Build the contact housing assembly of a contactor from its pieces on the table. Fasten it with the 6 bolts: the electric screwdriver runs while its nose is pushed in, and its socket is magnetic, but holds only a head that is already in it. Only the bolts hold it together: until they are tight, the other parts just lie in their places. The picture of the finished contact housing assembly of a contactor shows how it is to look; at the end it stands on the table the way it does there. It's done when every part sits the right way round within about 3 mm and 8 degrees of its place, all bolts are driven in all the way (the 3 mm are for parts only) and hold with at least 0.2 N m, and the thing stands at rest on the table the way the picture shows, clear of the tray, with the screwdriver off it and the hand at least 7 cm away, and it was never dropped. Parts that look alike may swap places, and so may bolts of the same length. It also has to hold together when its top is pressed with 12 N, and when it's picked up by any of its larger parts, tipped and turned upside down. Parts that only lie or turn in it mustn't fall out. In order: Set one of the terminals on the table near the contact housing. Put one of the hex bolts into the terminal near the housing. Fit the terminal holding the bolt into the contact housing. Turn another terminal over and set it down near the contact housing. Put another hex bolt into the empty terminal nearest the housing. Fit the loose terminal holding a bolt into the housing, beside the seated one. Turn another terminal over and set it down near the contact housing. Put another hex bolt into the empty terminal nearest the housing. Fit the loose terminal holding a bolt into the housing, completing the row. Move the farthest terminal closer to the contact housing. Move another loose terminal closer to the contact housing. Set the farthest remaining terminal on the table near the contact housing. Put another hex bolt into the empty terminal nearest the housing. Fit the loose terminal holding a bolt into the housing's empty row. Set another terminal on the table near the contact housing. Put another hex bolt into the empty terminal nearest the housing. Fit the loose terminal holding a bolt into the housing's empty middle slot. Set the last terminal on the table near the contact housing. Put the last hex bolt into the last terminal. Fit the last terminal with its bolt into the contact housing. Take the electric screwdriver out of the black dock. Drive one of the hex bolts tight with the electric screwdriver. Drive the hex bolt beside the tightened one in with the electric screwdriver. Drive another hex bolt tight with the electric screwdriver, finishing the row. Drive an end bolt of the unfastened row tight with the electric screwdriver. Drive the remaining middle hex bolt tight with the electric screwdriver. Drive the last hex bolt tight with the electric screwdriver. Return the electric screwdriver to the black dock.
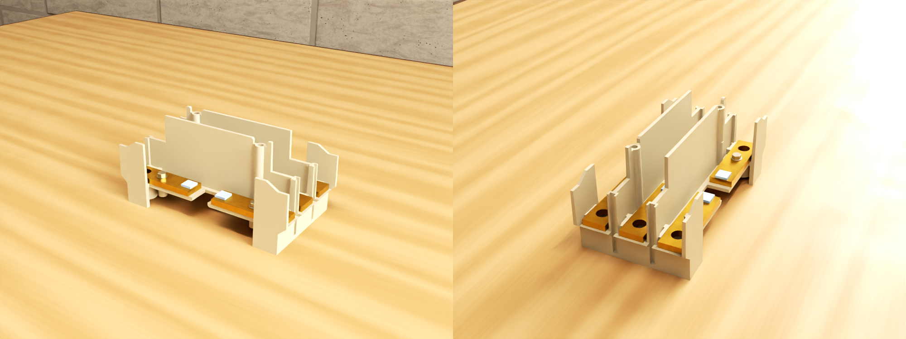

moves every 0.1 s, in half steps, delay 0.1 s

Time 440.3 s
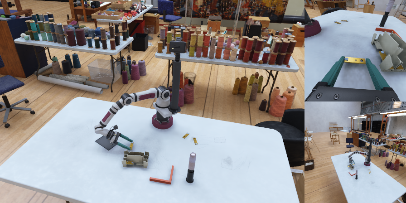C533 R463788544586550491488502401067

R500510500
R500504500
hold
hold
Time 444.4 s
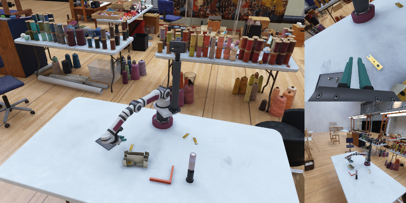C533 R450778554528563572569539439015

R466490507513432507500
R467492503511430504500
R469494502510432500500
R469496500511432498500
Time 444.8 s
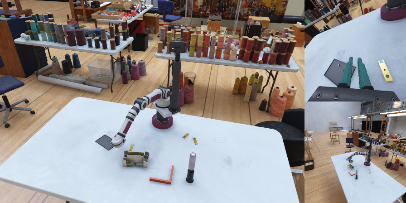C533 R442776556488557581587546481015

R472496498511432496500
R472498496511432494500
R472498496512434492500
R471498494512432490500
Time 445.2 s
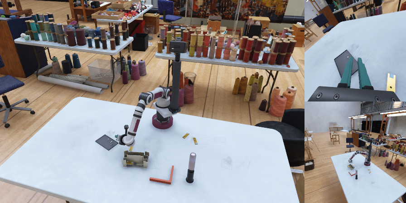C533 R435775556451551571586543527015

R471500494513430488500
R473502492515428487500
R475504493515426485500
R477508491518422481500
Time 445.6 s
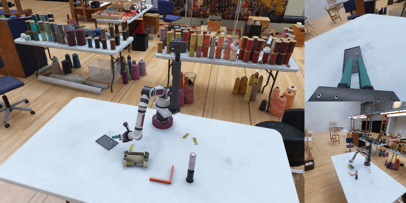C533 R428775554426551544564532570015

R478512489521418478500
R482516490524418474500
R488522491524420474500
R495528497521434478500
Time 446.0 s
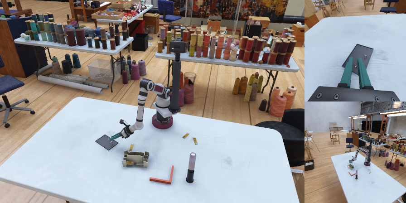C533 R423778552420559507518513597015

R500532500515452485500
R500526500508472491500
R500516500
R500506500500498498500
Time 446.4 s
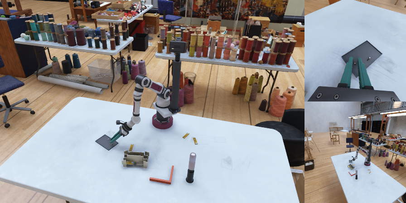C533 R423784551429569487483501599015

R500502500
hold
hold
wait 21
R500502500500498500500
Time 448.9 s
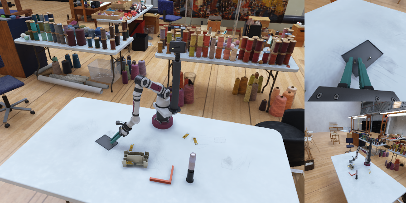C533 R423785551429570486482501598015

R500506500500496500500
R500514500500492500500
R500520500500490500500
R500520500500490500500
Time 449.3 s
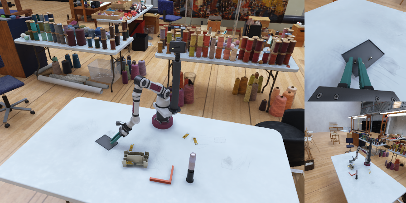C533 R423788551430570483477501597015

R502516500
R502510500
R500506500
hold
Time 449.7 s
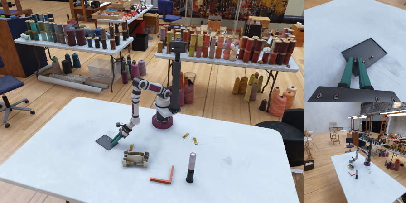C533 R423790551431569481475501597015

hold
R500500500500500500485
hold
hold
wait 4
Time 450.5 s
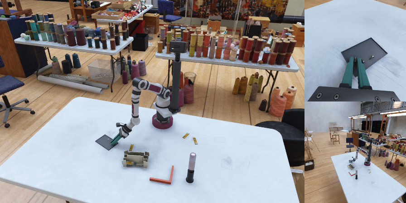C533 R423790551431570481475501597009

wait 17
R500496500
R500490500
R498478502496506499500
R496470507490516498500
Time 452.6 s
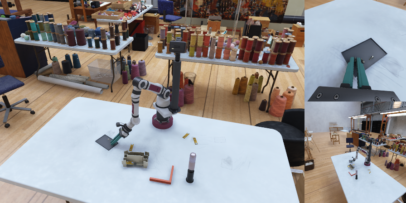C533 R423789551431569481475501597008

R495468515480538496500
R498472522469558494500
R501480527457576491500
R506486530449584489500
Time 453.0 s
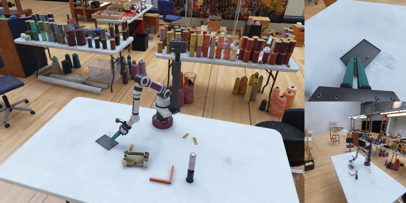C533 R422783554429570489499515599008

R513492527447588491500
R520496522447590491500
R527500518447590491500
R534502513446588493500
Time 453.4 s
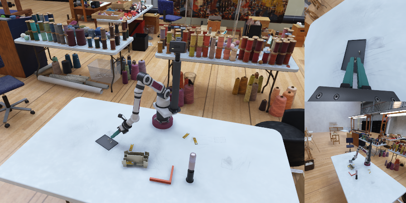C533 R425781560432573505555546569008

R539502508446588493500
R544504503448590493500
R550506496448590493500
R551504488448590493500
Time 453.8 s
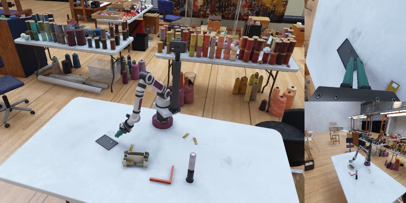C533 R433782562442580516581558503008

R553504478448590493500
R555504471449590491500
R559504463451590490500
R559502459451592488500
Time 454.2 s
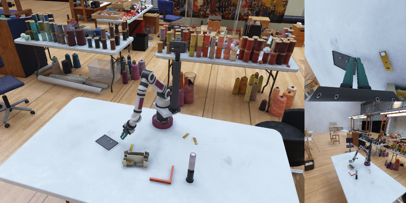C533 R445783557457588517562543435008

R558502455453590488500
R554502454458584487500
R543506462468564489500
R528512471477544491500
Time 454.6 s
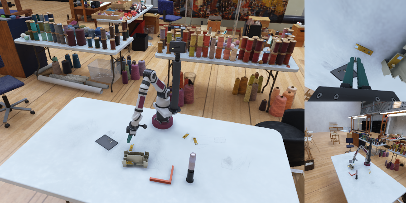C533 R457783548472596510509513401008

R515512485487524493500
R507508493
R502504498
hold
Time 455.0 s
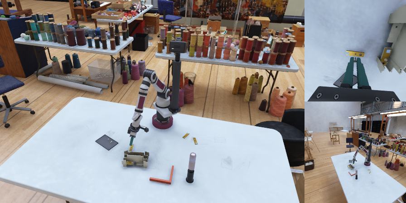C533 R461785544478598505488502401008

hold
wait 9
R502504500
R504508501502500500500
R504514501
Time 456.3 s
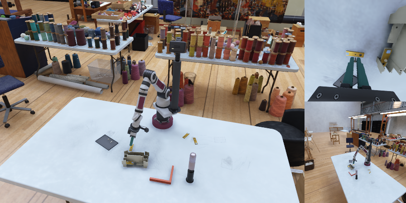C533 R461786544478597505489503401008

R504518501502498500500
R502518500
R500514500502500500500
R498508500501500504500
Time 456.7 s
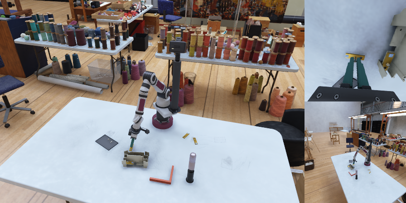C533 R462789544478597506489504401008

R496504501502500511500
R496504501501500513500
R498502500501500515500
R500502500501500516500
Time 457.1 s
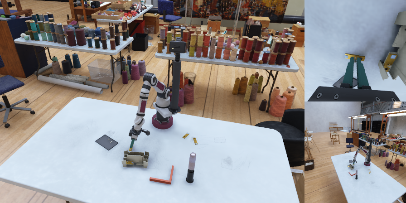C533 R461790544473596507489505401008

R500500500503500517500
R500502500503500517500
R502502498501500516500
R502500498501500513500
